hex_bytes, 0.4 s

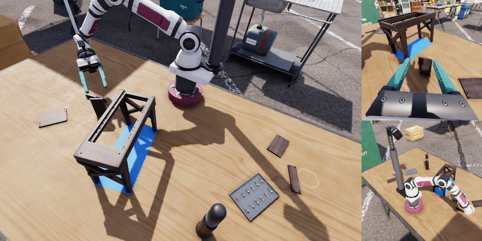R -311 494 581, 39 37 -84, -92 11 -37, 62. Camera 619, 5 76 65, 100 -7 0

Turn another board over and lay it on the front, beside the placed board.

5EA7E98584D2BFA75A38A
